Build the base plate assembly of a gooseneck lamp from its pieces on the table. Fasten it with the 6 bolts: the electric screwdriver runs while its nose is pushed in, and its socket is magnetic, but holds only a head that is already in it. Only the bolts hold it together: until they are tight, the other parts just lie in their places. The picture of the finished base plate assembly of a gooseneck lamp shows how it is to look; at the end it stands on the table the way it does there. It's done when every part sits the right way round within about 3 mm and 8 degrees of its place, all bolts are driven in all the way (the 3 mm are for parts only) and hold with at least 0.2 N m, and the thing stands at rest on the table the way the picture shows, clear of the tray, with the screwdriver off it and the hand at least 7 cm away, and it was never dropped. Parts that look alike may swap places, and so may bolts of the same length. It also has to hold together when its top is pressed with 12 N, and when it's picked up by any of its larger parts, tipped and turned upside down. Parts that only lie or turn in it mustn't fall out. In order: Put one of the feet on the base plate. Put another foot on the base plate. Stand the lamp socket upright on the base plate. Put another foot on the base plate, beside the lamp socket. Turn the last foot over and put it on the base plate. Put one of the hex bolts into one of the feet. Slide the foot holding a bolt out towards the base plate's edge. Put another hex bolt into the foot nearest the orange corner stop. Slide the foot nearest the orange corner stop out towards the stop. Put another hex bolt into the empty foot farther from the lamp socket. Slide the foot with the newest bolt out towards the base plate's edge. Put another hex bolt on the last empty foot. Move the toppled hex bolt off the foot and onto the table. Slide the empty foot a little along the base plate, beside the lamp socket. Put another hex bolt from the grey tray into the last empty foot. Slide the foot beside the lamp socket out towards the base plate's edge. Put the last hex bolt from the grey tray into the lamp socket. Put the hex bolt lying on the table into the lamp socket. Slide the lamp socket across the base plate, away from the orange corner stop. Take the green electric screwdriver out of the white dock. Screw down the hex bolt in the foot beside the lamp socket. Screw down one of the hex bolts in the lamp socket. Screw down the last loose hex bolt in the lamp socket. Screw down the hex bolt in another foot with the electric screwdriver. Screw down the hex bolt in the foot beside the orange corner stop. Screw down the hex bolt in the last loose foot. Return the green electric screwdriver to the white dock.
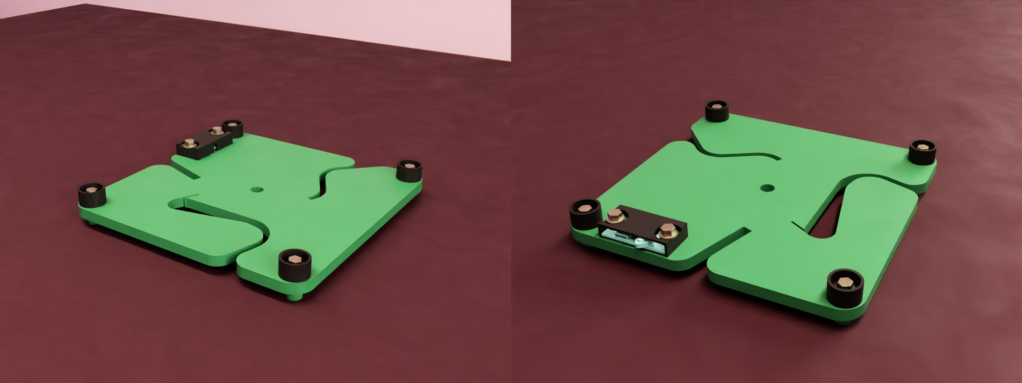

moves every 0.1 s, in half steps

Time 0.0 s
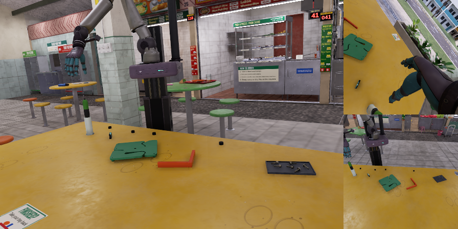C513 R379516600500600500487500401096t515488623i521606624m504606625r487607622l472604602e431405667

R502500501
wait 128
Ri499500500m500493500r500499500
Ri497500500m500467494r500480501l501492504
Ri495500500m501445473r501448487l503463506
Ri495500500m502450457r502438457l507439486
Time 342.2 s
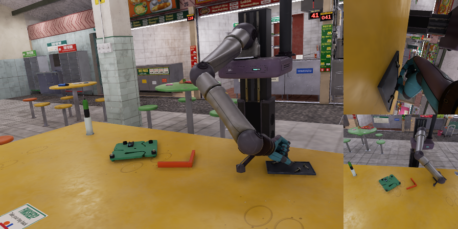C513 R596603475582557497510491599000t517535606i519556608m506544570r490540563l479539557e526525516

R496464502499502502500
R487458505498504503500
R472460513498508506500
R455472523496512509500
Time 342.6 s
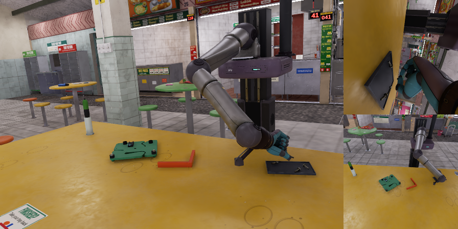C513 R594597475581558495512492599000t517535606i519556608m506544570r490540563l479539557e522521518

R437482532495516514500
R423490539495520518500
R412494544494524520500
R401494549494528523500
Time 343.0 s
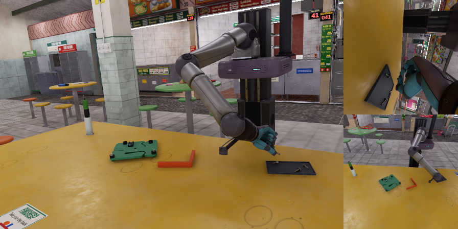C513 R583595480575565485522497597000t517535606i519556608m506544570r490540563l479539557e511514529

R398494551495530525500
R396492550496530527500
R397492549496530527500
R399492550499532526500
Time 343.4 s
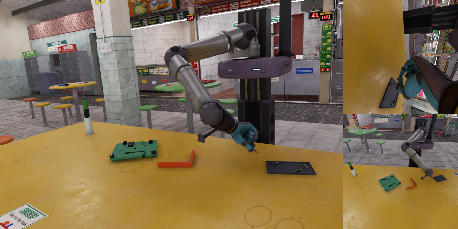C513 R565595487561574472538504592000t517535606i519556608m506544570r490540563l479539557e501506544

R399492553499532526500
R400492555501532527500
R400494555501532527500
R403494555504534527500
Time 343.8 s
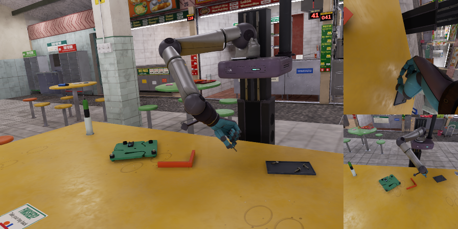C513 R548594495543582462553511584000t517535606i519556608m506544570r490540563l479539557e496496558

R406492553504534527500
R408494554506534526500
R409494556506534526500
R409494559506536526500
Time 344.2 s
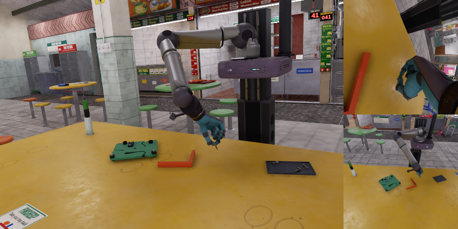C513 R532594503523588458566517573000t517535606i519556608m506544570r490540563l479539557e495487570

R409492559506536526500
R408490561509536526500
R409490564510536524500
R410494565510538524500
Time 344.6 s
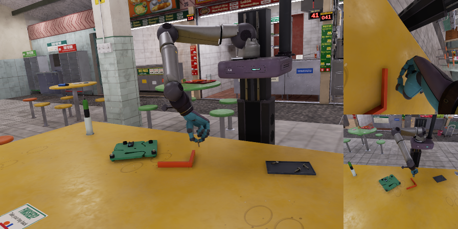C513 R518593511505591459576523561000t517535606i519556608m506544570r490540563l479539557e496478579

R415498565512538525500
R416498564513538523500
R416498564514538522500
R416496564514538522500
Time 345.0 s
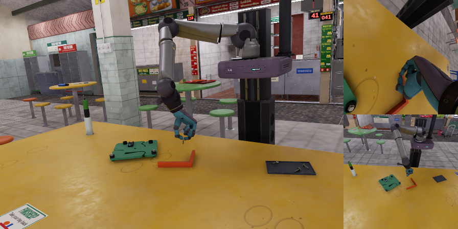C513 R501592523483593467584531544000t517535606i519556608m506544570r490540563l479539557e497472584

R415496565516540523500i500498499
R416496567517540521500
R419496566517540521500
R419494566518540520500
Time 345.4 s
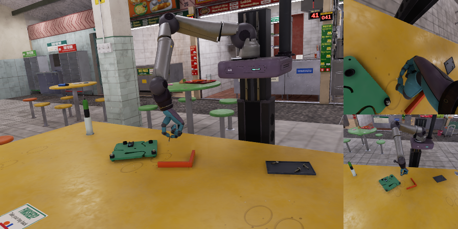C513 R487592534466592482588538528000t517535606i519556607m506544570r490540563l479539557e499467586

R422492565517540518500
R423492564518540517500
R427494562517538514500
R434494554515532513500
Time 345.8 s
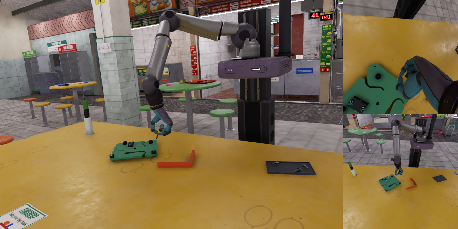C513 R474591545456590499589544512000t517535606i519556607m506544570r490540563l479539557e499464586

R446500543512526511500
R463508530509518508500
R479514517507512504500
R492512509
